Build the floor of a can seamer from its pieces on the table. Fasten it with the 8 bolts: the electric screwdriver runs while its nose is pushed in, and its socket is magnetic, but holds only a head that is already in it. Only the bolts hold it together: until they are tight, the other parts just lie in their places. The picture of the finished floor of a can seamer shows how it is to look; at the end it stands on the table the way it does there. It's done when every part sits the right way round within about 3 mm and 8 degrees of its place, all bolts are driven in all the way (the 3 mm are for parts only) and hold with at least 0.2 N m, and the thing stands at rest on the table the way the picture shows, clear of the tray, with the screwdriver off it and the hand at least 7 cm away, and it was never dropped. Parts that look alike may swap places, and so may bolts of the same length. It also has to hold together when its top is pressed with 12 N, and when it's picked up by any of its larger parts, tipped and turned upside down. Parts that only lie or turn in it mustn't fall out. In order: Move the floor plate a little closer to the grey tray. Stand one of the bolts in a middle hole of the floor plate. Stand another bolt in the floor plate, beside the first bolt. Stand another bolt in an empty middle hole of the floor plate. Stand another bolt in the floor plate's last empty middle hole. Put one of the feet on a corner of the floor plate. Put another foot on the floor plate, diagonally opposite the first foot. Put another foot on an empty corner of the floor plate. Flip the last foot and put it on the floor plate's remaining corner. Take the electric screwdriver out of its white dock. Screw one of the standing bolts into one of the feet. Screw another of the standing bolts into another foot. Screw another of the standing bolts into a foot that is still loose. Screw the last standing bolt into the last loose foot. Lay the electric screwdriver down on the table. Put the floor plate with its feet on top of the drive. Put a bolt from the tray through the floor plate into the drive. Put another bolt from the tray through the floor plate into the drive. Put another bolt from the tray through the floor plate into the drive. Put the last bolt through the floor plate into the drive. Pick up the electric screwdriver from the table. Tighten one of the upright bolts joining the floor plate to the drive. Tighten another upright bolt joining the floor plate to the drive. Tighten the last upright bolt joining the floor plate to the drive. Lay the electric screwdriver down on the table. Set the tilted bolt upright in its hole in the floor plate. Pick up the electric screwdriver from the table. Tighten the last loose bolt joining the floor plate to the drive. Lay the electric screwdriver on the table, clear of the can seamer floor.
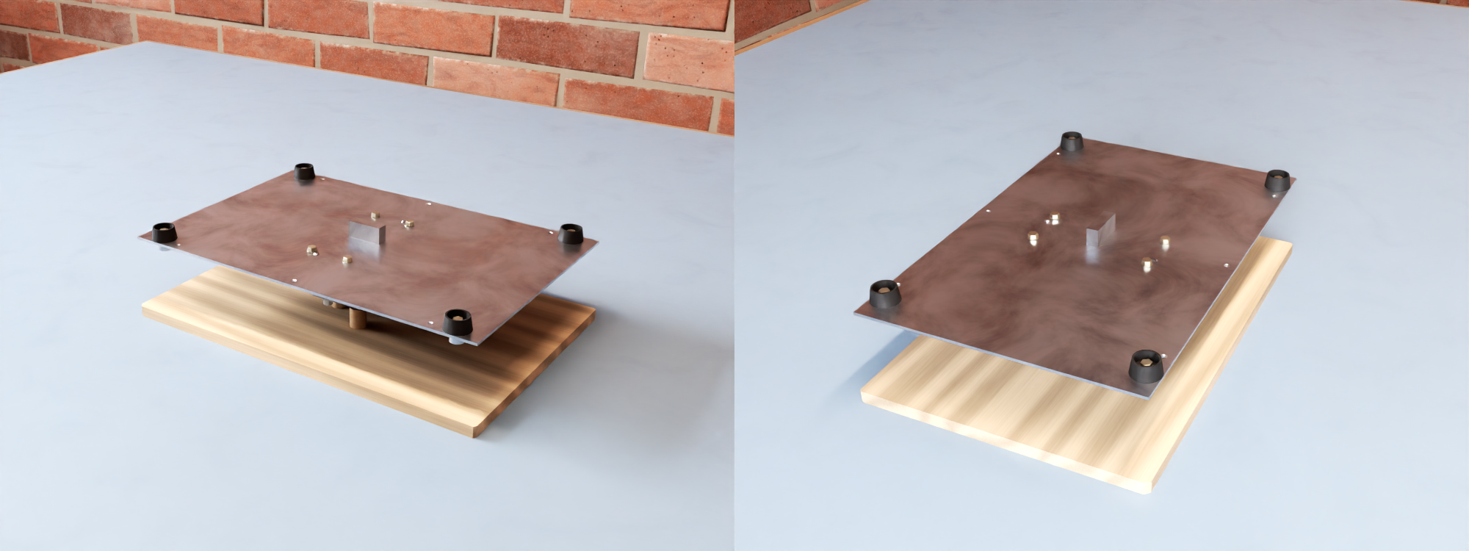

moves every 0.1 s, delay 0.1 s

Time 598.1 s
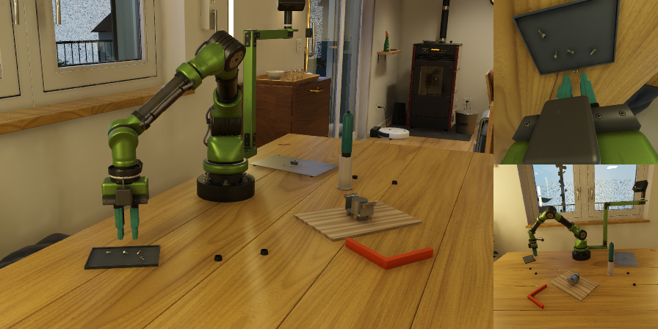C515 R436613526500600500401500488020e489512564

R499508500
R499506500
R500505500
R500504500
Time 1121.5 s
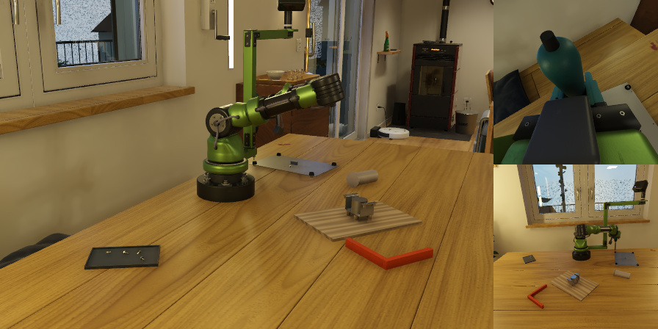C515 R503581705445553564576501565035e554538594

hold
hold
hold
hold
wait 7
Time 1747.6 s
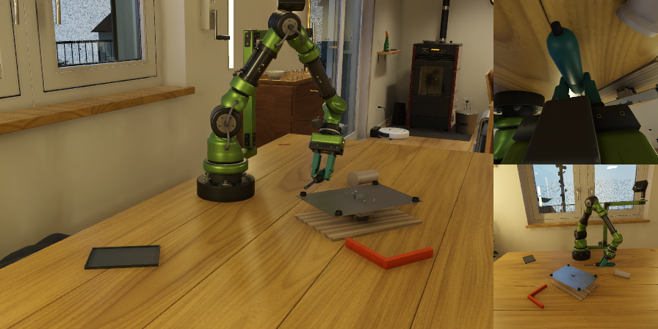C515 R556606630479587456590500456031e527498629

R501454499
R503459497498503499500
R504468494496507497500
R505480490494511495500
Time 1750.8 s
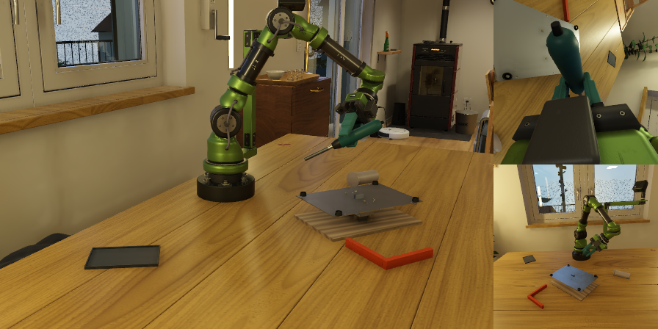C515 R568571592460563434442426465031e523495626

R500495490490512490500
R499496490490512491500
R499495491491512491500
R499495491491512490500
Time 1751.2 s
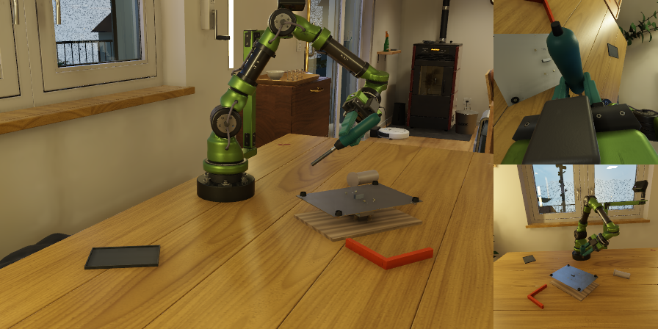C515 R567569587456559433427432488031e525496626

R499495491490512490500
R499496492490512491500
R500495492490511491500
R499495492489511490500
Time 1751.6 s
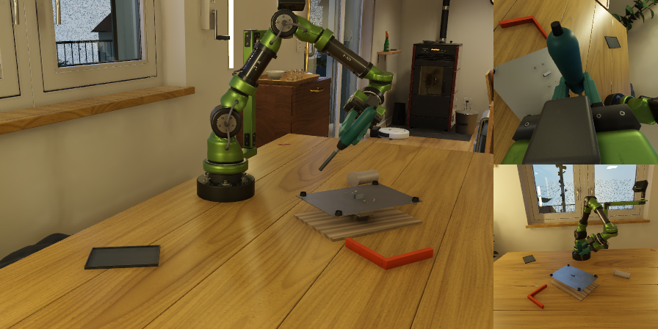C515 R567567583452556433418444512031e526497626

R498496492489511490500
R498496492490511490500
R499495492490511490500
R498495492490511490500
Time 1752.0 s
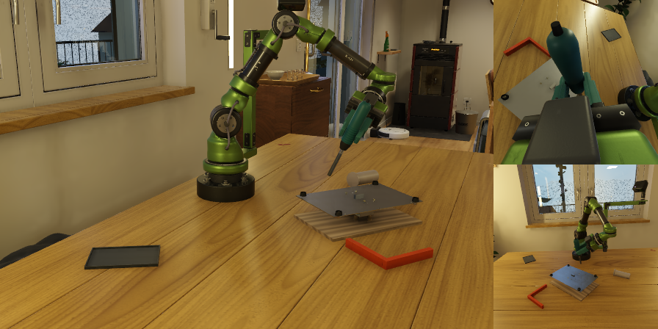C515 R566565580449553432414461534031e527498626

R498496493490511490500
R498497493489511491500
R498497493489511491500
R499497494491509492500
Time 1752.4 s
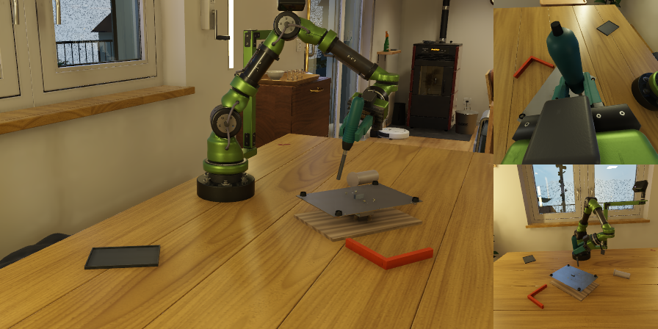C515 R566564577445550433418481553031e529498626

R498498496492508492500
R498500497493507493500
R499501498494505495500
R500506499497503498500
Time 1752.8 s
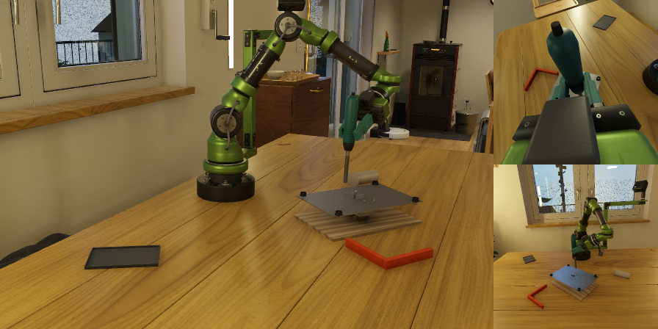C515 R565564575443549434423497564031e530499626

R500510500
R500507500
hold
hold
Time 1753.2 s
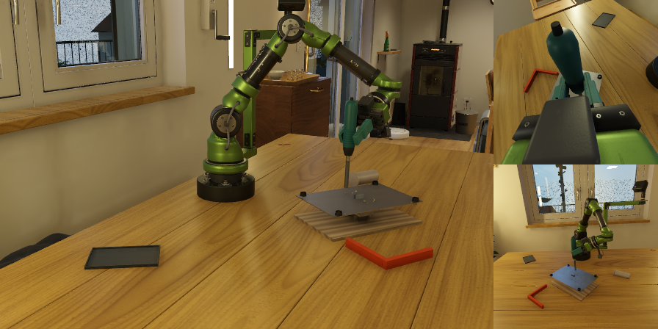C515 R565567575443549434424499565031e531500626

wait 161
R500501500499499500500
R500503499499496500500
R501504499500495500500
R501504500
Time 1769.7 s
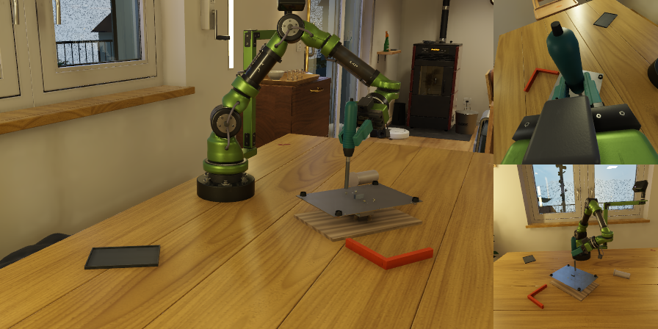C515 R565567574444548432423500563031e531500626

R500503500
R500502500
R500501500
hold
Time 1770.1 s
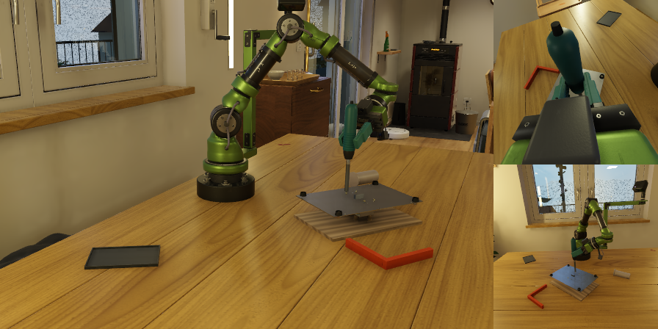C515 R565569574446549431421500562031e531500626

R500500500
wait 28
R500500501
hold
hold
R500499500
hold
Re500500504
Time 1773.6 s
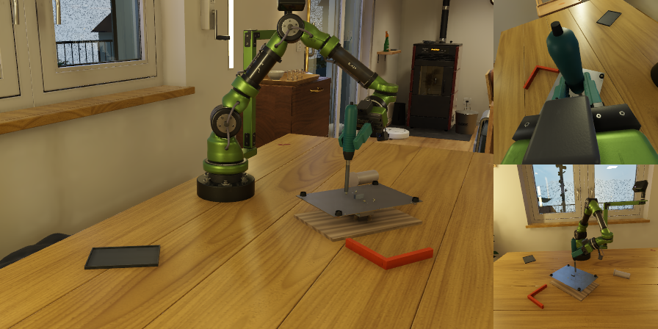C515 R565569574446549431421500562031e531500626

hold
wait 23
R500500500
R500501500
hold
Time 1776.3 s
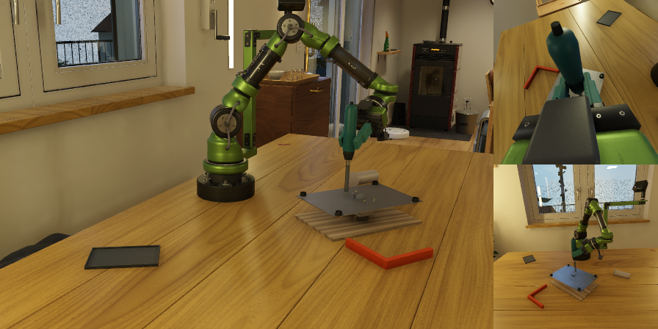C515 R565569574446549431421500562031e531500627

hold
R500500500
R500501500
hold
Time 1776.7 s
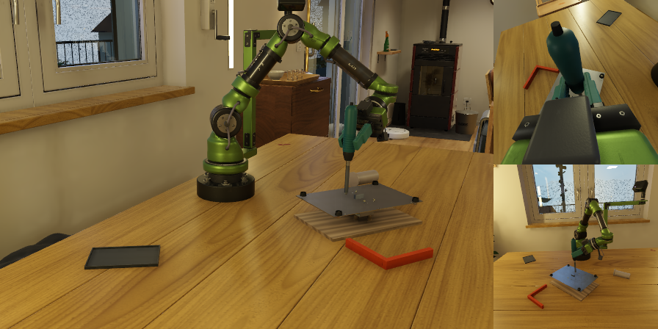C515 R565570574446549431421500562031e531500626

hold
R500499501
hold
hold
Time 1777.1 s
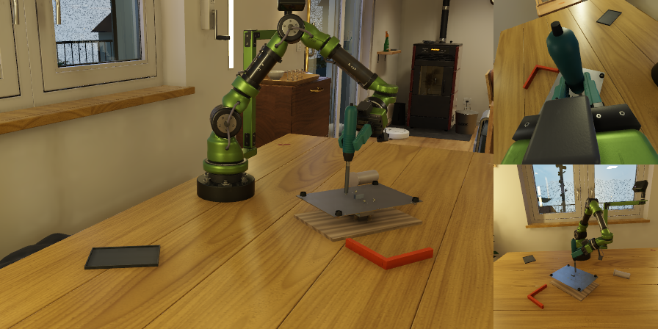C515 R565570574446549431421500562031e531500626

hold
hold
hold
hold
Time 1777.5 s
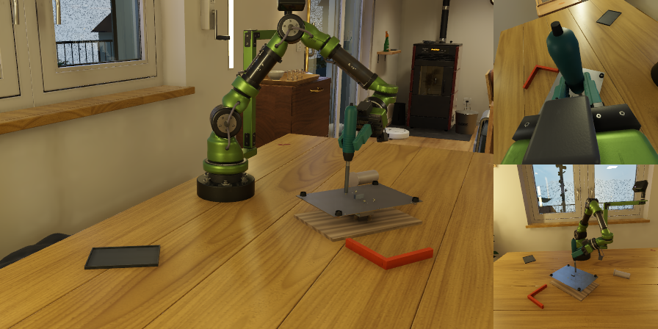C515 R565570575446549431421500562031e531500627

Re501501507
hold
hold
hold
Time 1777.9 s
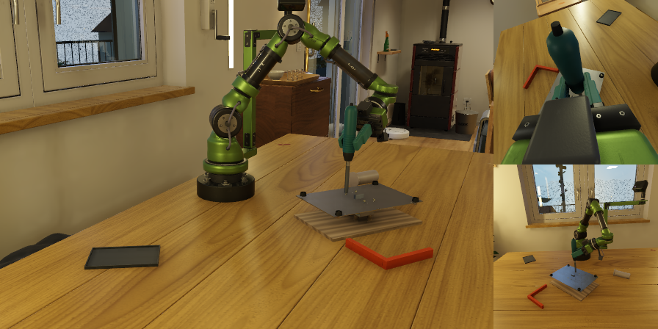C515 R565570575446549431421500562031e532501628

hold
hold
hold
hold
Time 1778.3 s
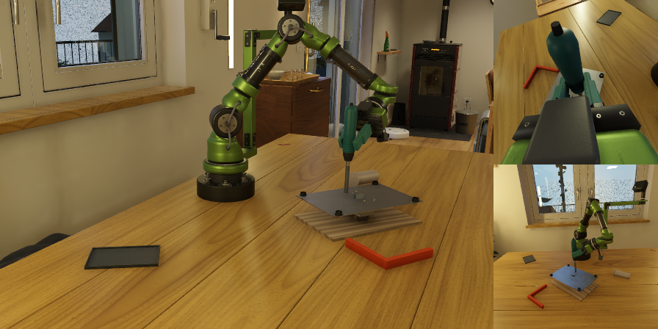C515 R565570575446549431421500562031e532501628

hold
hold
hold
hold
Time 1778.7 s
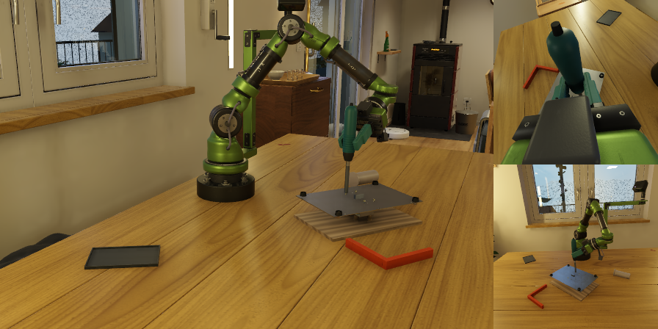C515 R565570575446549431421500562031e532501628

hold
hold
hold
hold
hold
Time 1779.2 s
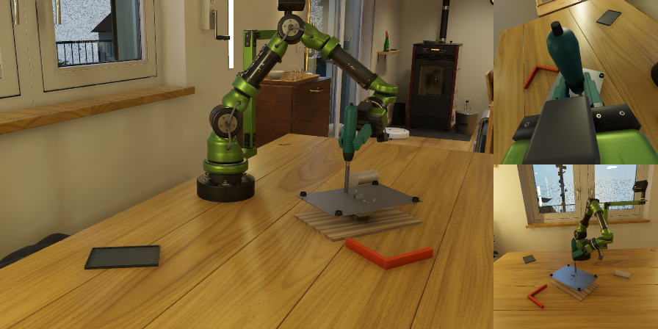C515 R565570575446549431421500562031e532501628

hold
hold
hold
hold
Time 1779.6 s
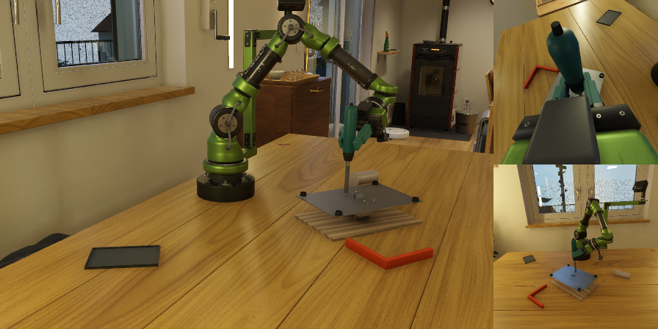C515 R565570575446549431421500562031e532501628

hold
hold
hold
R500500500
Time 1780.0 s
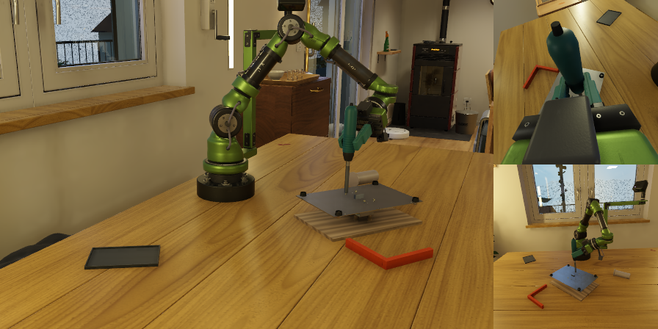C515 R565570575446549431421500562031e532501628

hold
R501501500
R501502500
R500503500
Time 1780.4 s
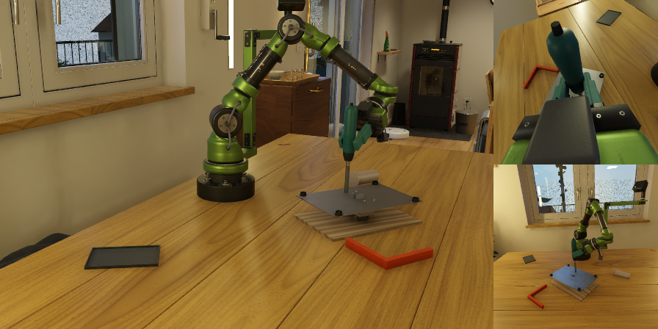C515 R565570575446548431421500562031e532501628

R500503501
R500503501
hold
R500503500
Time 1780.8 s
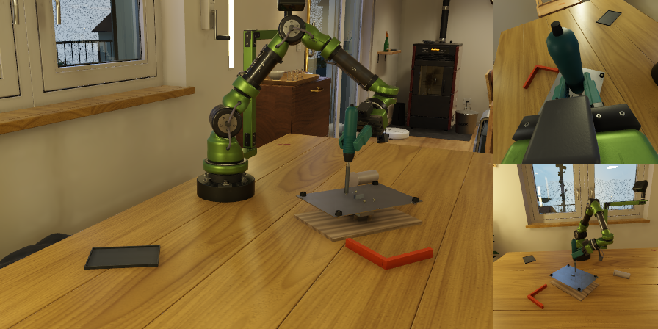C515 R565571575446548431421500562031e532501628

hold
R500503500
hold
hold
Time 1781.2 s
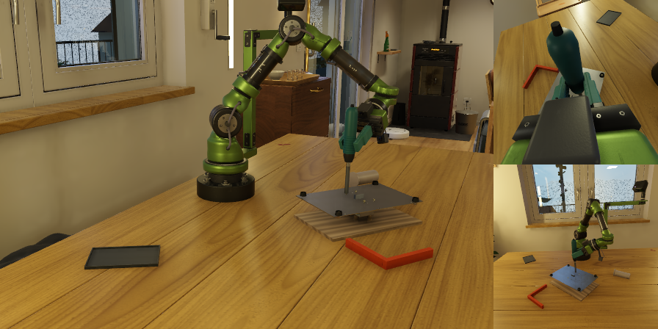C515 R565571575446548431421499562031e533501628

hold
R500503501
hold
hold
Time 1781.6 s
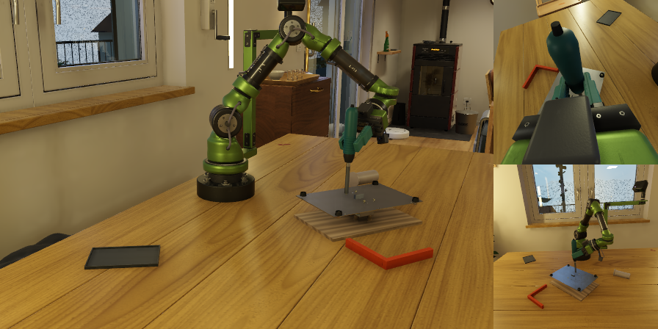C515 R565571575446548431421499562031e533501628

R500503500
hold
R500499500500500500500
hold
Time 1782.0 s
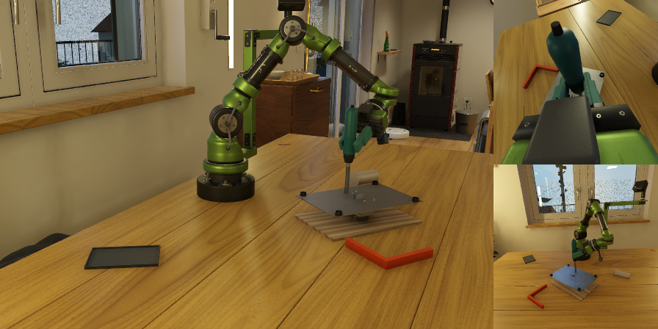C515 R565571575446548431421499562031e533502628

hold
hold
hold
hold
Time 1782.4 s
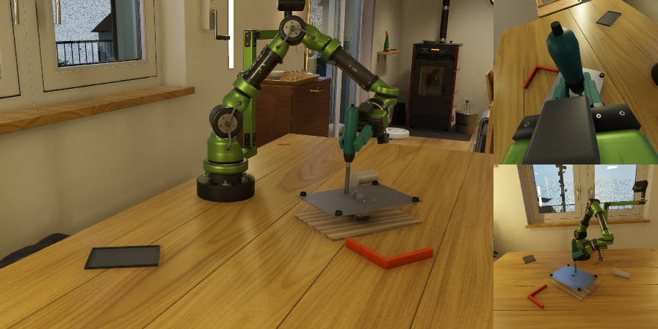C515 R565571575446548431421499562031e533502629

hold
R499499500
R499499499
hold
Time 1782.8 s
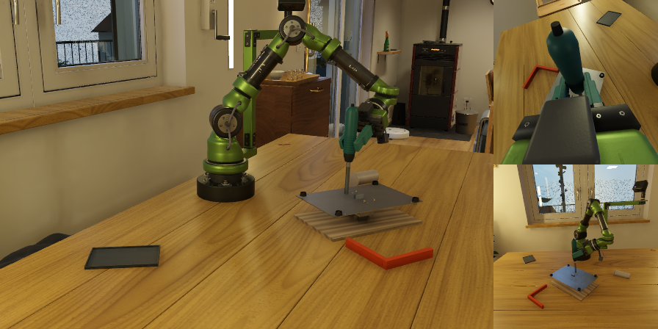C515 R565571575446548431421499562031e532501629

hold
hold
hold
hold
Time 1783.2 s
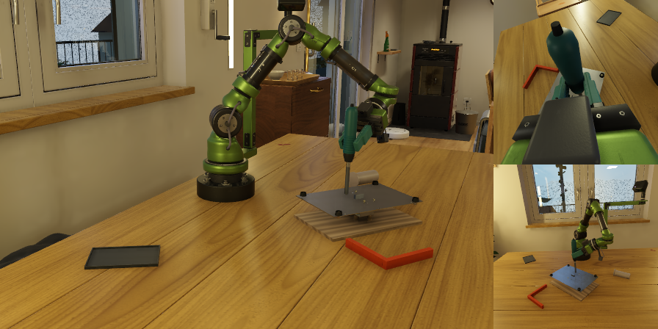C515 R565571574446548431421499562031e532501628

R500499500499500501500
hold
hold
hold
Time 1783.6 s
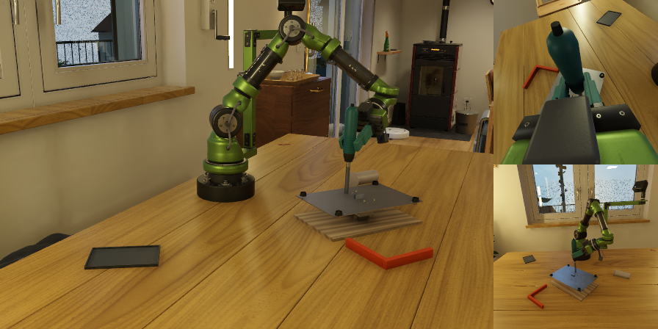C515 R565570575446548431421499562031e532501629

hold
hold
hold
hold
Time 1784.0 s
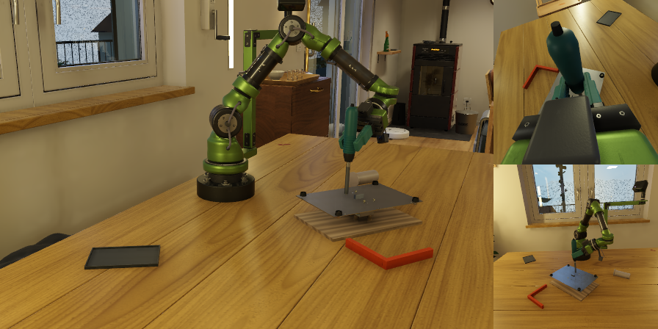C515 R565570575446548431421499562031e532501628

hold
hold
hold
hold
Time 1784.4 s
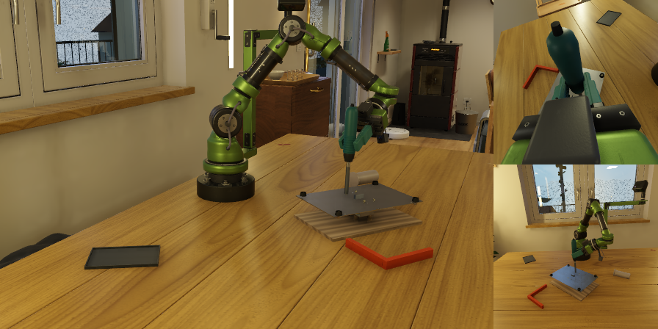C515 R565571575446548431421499562031e532501628

hold
hold
hold
hold
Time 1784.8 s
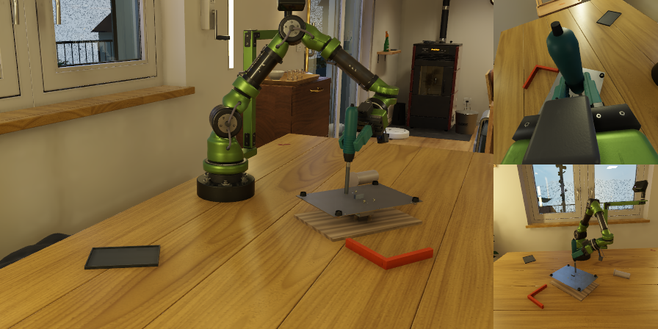C515 R565571575446548431421499562031e532501628

hold
hold
hold
hold
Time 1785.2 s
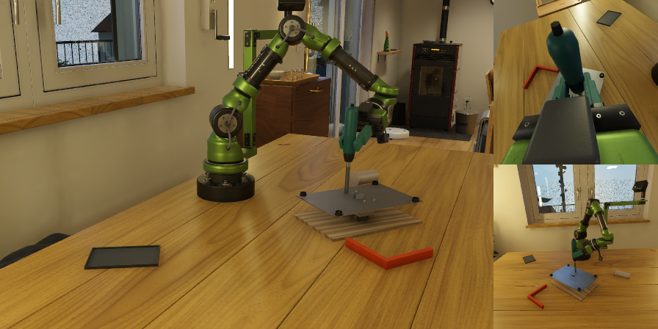C515 R565571575446548431421499562031e532501628

hold
hold
R500500500
R500501500
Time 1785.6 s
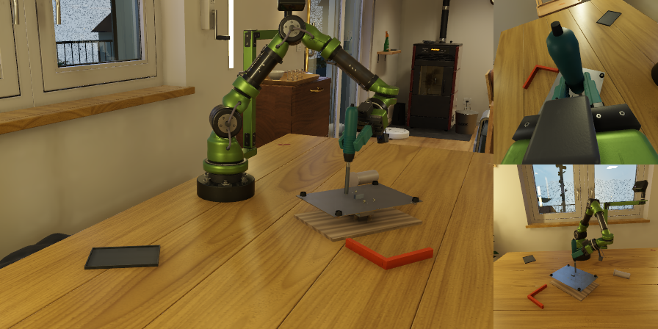C515 R565571575446548431421499562031e532501628

R500502501
R500503501
R500504500
R500504500
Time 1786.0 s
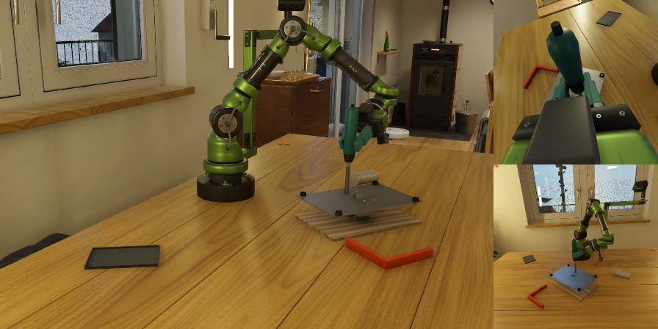C515 R565571575445547431421499562031e533502629

hold
hold
hold
R499503500
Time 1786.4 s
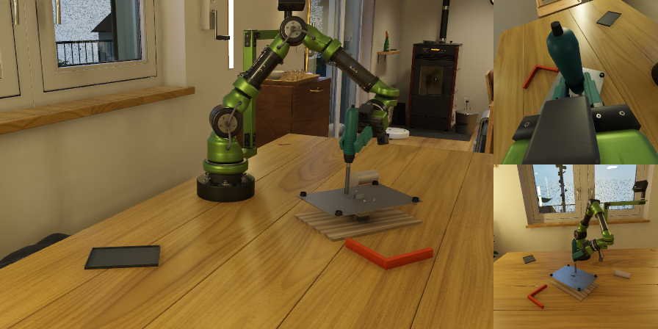C515 R566571575445547431421499562031e533502629

hold
hold
R500503500
hold
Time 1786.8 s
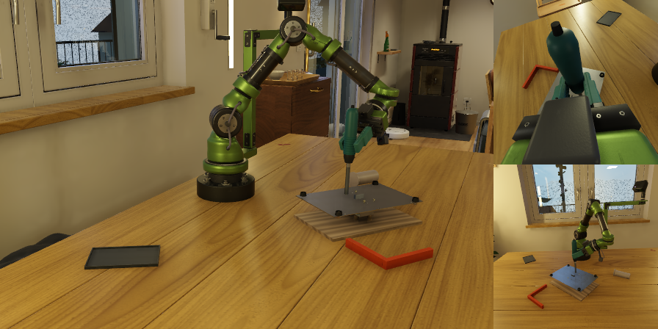C515 R565571575445547431421499562030e533502629

hold
hold
hold
R499503500
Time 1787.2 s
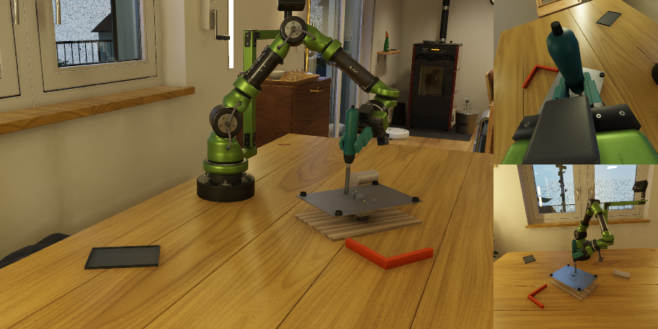C515 R566572575445547431421499562030e533502629

hold
hold
R500503500
hold
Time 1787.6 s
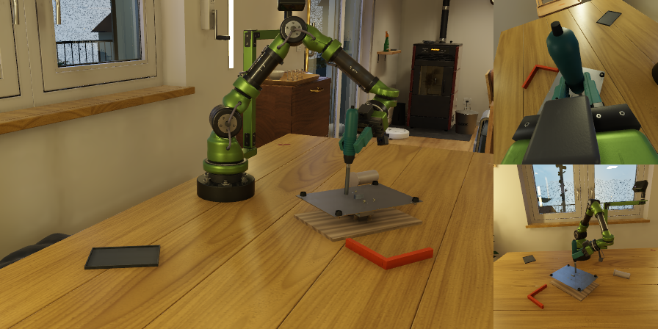C515 R565572575446547431421499561030e533502629

hold
hold
hold
hold
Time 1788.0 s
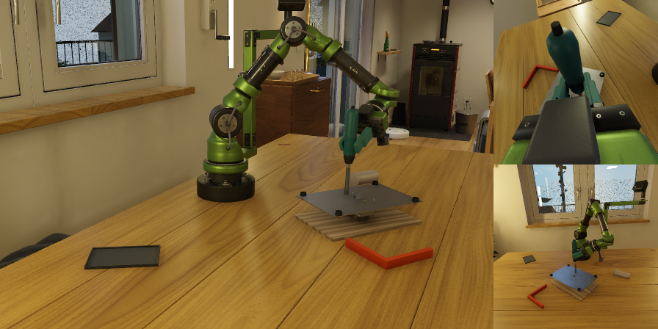C515 R566572575445547431421499562030e533502629

hold
R499502500
R499501500
R499499500
